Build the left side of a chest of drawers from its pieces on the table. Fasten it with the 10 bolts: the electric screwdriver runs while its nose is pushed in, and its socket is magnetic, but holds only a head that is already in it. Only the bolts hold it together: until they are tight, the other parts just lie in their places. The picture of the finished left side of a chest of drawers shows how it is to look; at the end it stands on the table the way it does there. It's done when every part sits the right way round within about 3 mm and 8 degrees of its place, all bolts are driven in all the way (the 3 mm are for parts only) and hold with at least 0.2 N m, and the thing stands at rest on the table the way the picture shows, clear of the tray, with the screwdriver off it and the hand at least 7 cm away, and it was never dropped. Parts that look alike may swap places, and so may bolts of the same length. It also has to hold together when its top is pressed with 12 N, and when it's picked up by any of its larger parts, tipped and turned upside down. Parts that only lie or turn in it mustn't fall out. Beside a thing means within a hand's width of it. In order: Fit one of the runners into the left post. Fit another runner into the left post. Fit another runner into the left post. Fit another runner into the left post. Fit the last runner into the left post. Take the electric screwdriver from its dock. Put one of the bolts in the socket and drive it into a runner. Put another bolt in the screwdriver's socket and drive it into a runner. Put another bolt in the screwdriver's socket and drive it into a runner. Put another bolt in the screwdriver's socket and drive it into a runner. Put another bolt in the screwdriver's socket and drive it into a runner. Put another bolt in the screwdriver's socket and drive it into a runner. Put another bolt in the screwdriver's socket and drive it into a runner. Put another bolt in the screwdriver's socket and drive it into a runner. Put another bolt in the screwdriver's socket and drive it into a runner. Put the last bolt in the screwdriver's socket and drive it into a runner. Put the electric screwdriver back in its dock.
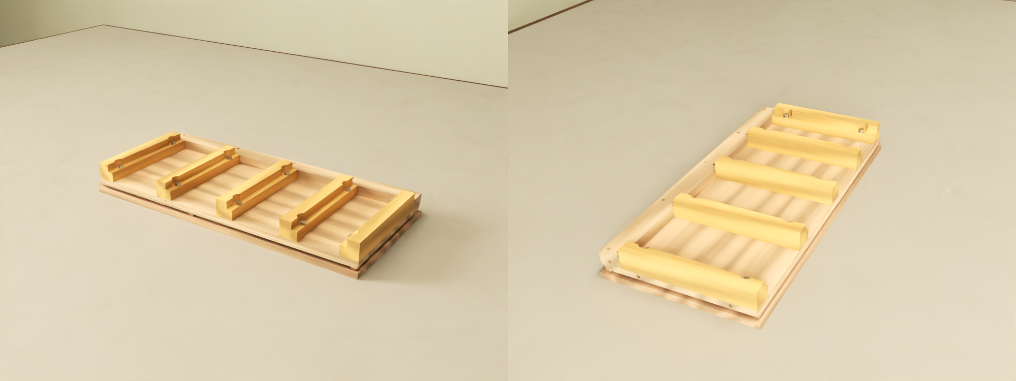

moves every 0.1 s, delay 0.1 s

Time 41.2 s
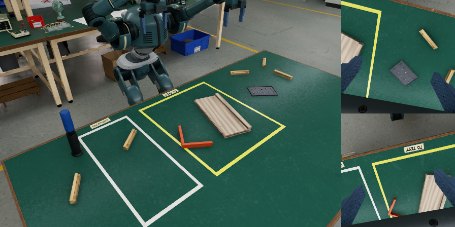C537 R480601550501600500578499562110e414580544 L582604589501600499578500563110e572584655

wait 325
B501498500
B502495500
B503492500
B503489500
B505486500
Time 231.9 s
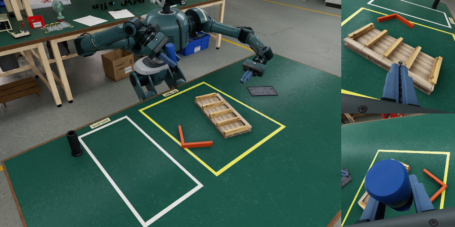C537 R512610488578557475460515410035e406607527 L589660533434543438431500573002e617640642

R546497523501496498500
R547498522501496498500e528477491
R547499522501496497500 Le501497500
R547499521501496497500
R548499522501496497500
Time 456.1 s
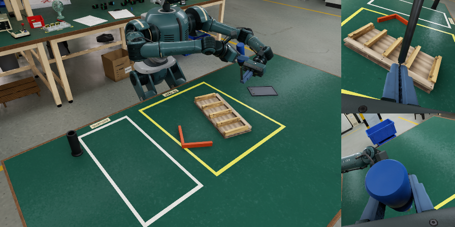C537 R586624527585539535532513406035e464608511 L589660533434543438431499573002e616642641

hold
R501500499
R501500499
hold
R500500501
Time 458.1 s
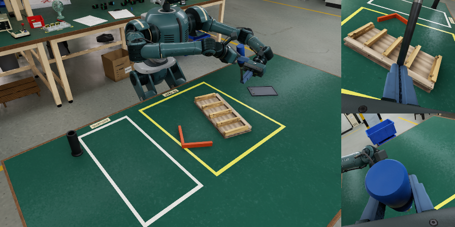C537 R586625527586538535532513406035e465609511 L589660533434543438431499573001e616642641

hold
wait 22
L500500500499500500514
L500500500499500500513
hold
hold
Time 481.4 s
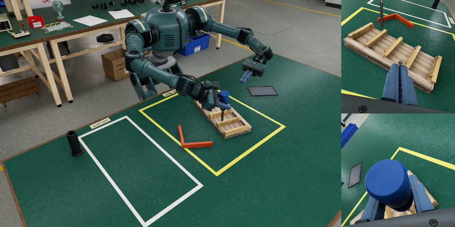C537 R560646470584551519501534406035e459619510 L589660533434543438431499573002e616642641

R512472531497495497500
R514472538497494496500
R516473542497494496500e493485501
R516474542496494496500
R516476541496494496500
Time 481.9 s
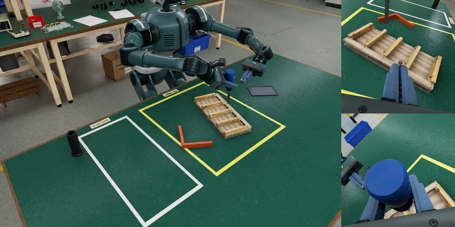C537 R569631490585546524512527405035e455612510 L589660533434543438431499573002e616642641

R515478539497494496500
R516479540497494495500
R516481540496494495500
R516483540496494495500
R516484539496494495500
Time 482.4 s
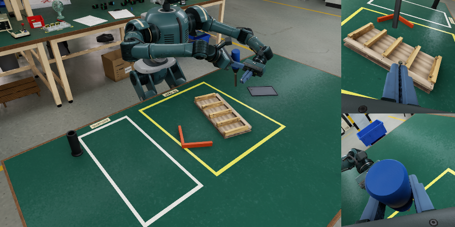C537 R578621512586541531525518405035e458607511 L589660533434543438431499573002e616642641

R515489535497495496500
R514494529498496497500
R511501521498497498500e509496502
R507507513
R503508506
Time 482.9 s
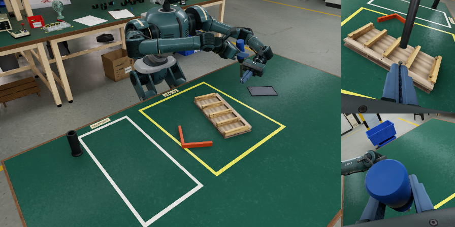C537 R585619526586538534532513406035e463605512 L589660533434543438431499573002e616642641

R501507502
R500504501500500499500
R500504501 L500499500
R500504501
R500504501
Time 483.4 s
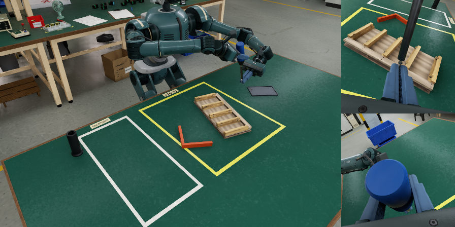C537 R586623527586538535532513406035e464607511 L589659533434544438431499573002e616641641

hold
hold
hold
hold
R500500500
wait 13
R499501499 L500499500499500501500
hold
R499501499
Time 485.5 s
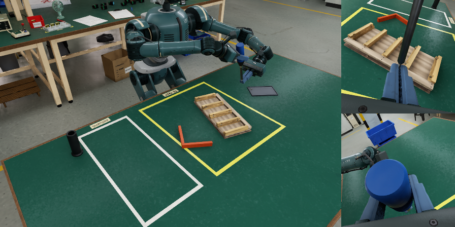C537 R585624527586537535532513406035e463608511 L589660533434543438431499573002e616642641

R499501499
hold
hold
R501501501
hold
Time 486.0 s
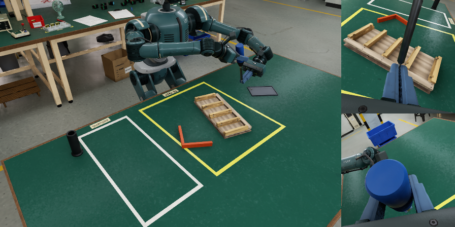C537 R585624527586537535532513406035e463608511 L589660533434543438431499573002e616642641

R502502502
R502504502
R502506502
R501506502
R501505502 L499497500
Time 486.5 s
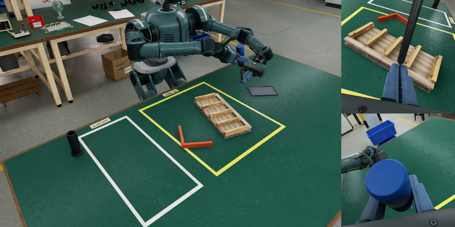C537 R586625527586538535532513406035e464608511 L589660534435544438431499572001e616642641

R501505502
hold
hold
R501503501
R501502501
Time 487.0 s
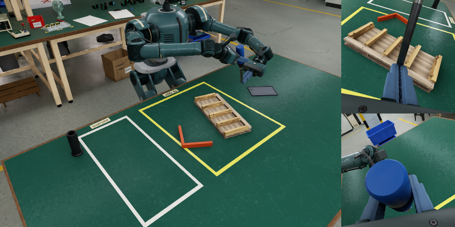C537 R586626527586537535532513406035e464609511 L589660534434543438431499573002e616642641

R500499500
R500497499
R500498500
hold
hold
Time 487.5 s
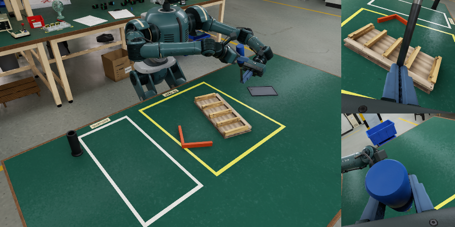C537 R586625527586538535532513406035e464608511 L589660533434543438431499573002e616642641

R500500500500500500500
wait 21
L500499500500500500514
L500500500500500500512
hold
hold
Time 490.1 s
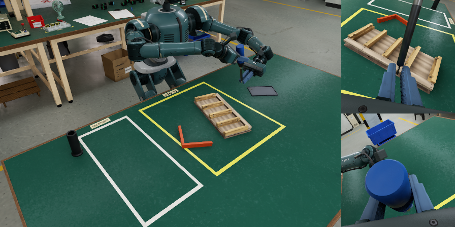C537 R586625527586538535532513406035e464608511 L589659533434543438431499573014e616642641

hold
L501500501
L503499503
R500499496 L507496507501500500500
R500500491499502501500 L511494511
R501502481498504503500 L514495514506498499500
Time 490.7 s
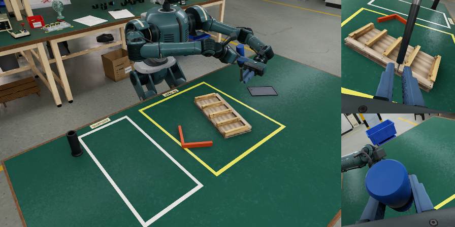C537 R586625526586538534532513406035e464608511 L591658536434543438431499573014e616641644

R502503469497506505500 L516498517512495497500
R502505459496508507500 L517503519520492496500
R502507453495509508500 L516508521527489495500
R502509450494510508500 L516512522531485493500
R502511448494511508500 L516515523532482491500
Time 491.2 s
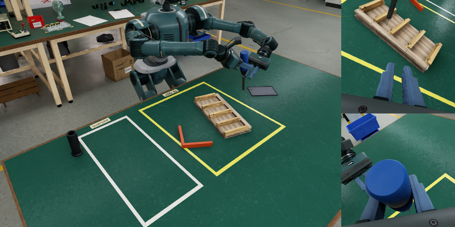C537 R587628508585549522519509402035e467605512 L599659544444564447423483561014e619632647

R502513448494511508500 L517518523531480489500
R503515449495510507500 L517520522530479488486
R503518457496508506500 L516523522528478487500
R502521469496506504500 L516525522525477485500
R501522481497504503500 L514526520521479486500
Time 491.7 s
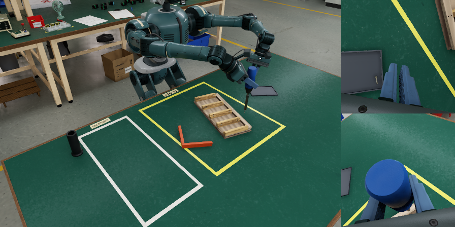C537 R588637479578562500500501400035e481607516 L609671557481596482402482509000e618619642

R500519491499502501500 L512526516516483488500
R500514498500501500500 L508525510510489491500
R500508500 L503523505505495496500e498502493
R500504501e500499501 L501517502502498499500
R500501501 L500510501
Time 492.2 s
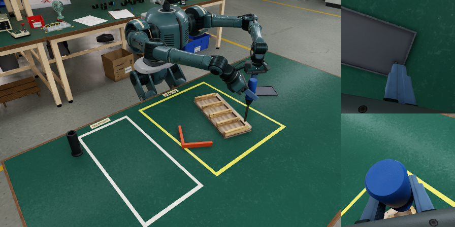C537 R588646476577564497496499400035e482611516 L614685562499600501401499484000e617619637

L499505501
R499500500
hold
hold
hold
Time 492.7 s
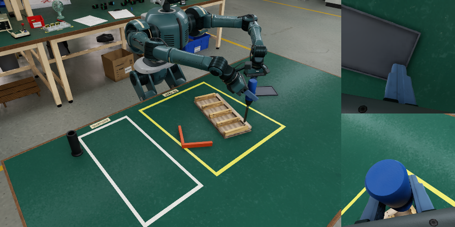C537 R588646476577564497497499400035e482610516 L614687563499600501401499484000e617620637

hold
L500500500
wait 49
R500501500 L499502500
R500504500 L498505501
R499505500 L499506501
R499503500 L500504501
R499502500 L502502500
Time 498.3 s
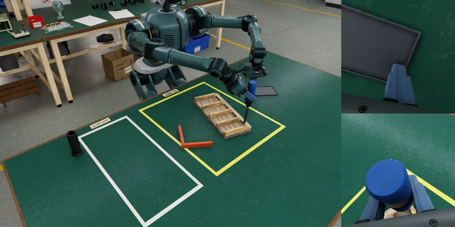C537 R588648476577564497496499400035e482611516 L613689563499600501401499484000e617620637

L505502500
R499502500 L506502501
R499503500 L506502502
R500504501 L507502502
R500504501 L507502502
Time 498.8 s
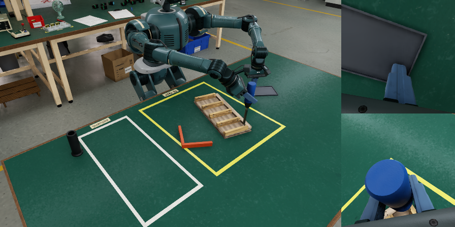C537 R588649476577563497497499400035e481612515 L616689563499600501401499484000e617621638

R500503500 L505502502
hold
R500500500 L501500501
L500497501500500500514
L499496502500503500500
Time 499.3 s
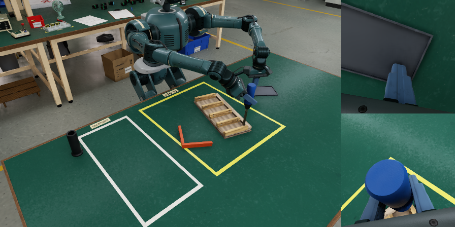C537 R588651476577564497497499400035e481613515 L618689564499600501401499484000e618621638

L497497505500506500500
R500499500 L496498507500508500500
L497498507500509500500
L498498504500507500500
hold
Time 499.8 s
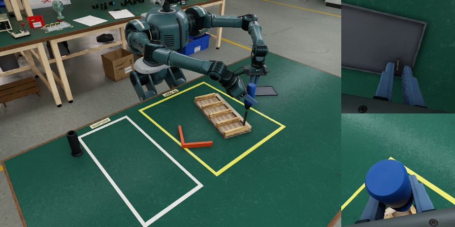C537 R588651476577564497497499400035e481613515 L616688566499600501400499497014e618620641

hold
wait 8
L501502501500499499500
R500500500 L502504501500498499500
R500503500 L501506501500498500500
R500505500 L500506500
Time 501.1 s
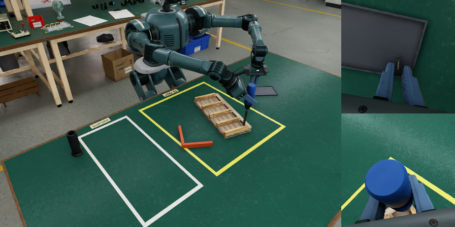C537 R588651476577564497497499400035e481613515 L616689567500600501400500496014e618621641

R499507500 L500504500
R499509500 L500504500
R500509500
L500503499
R500508500 L501502499
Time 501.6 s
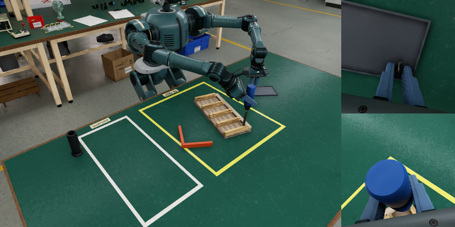C537 R588652476577563497496499400035e481614515 L616691567500600501400500496014e618622641

hold
hold
hold
hold
hold
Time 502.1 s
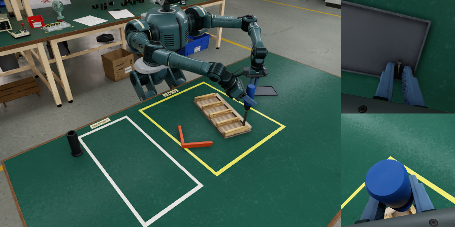C537 R588652476577563497496499400035e481614515 L616691567500600501400500496014e618622641

hold
hold
hold
hold
hold
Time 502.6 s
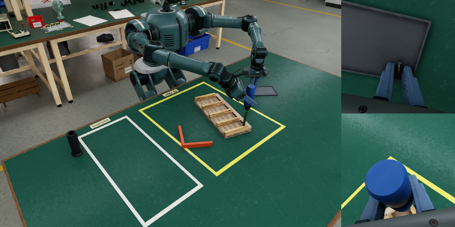C537 R588652476577563497496499400035e481614515 L616691567500600501400500496014e618622641

hold
hold
hold
L500501500500500500486
R501507500
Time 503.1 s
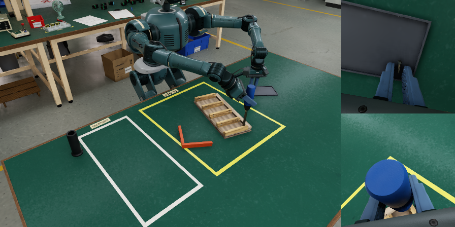C537 R588652476577563497496499400035e481614515 L616691567500600501400500496014e618622641

hold
hold
hold
R500507500
hold
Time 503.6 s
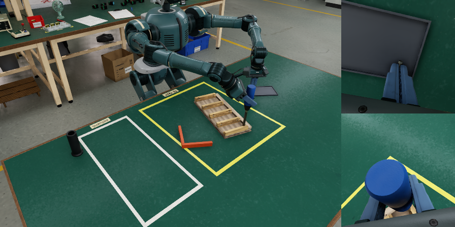C537 R588653476577563497496499400035e481614515 L616691567500600501400500496001e618622641

hold
hold
hold
hold
hold
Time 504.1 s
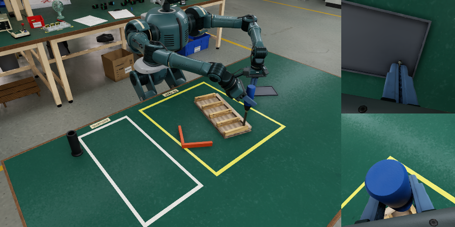C537 R588653476577563497496499400035e481614515 L616691567500600501400500496002e618622641

hold
hold
hold
L500498499
L500495500
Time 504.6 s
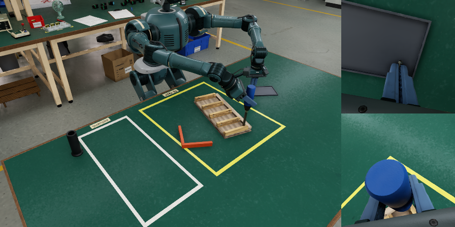C537 R588653476577563497496499400035e481614515 L616691567500600501400500496002e618621641

R500507500 L500488500
L500482500
L497478495498503503500
L493475490494506506500
L487475483488511510500
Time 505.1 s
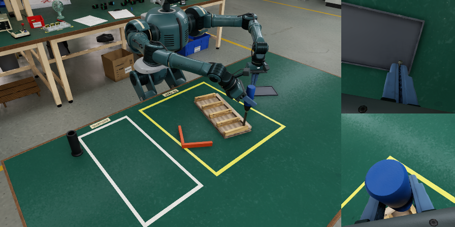C537 R588653476577563497496499400035e481614515 L615682565497600498400497499002e619618643

L482476476483516513500
L479478472479518515500
L477480470476519515500
L476481469473519514500
R500507500 L476483468472518512500
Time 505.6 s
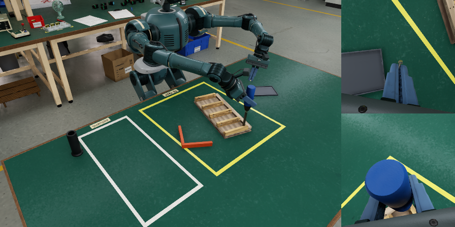C537 R588653476577563497496499400035e481614515 L606670554470591472407479531002e619622645

L477486469471516511500
L477488470470515510500
L480490474472512509500
L483491477475509507500
L488494483481506504500
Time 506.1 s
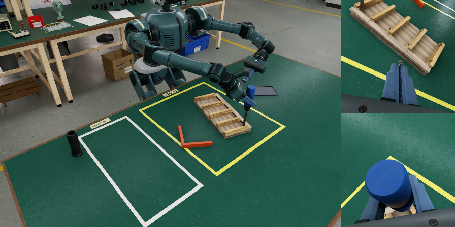C537 R588653476577563497496499400035e481614515 L593662539441558444426489566002e618636644

L493497489488504502500
R500507500 L496499495494502502500
hold
L500501500500500500500
hold
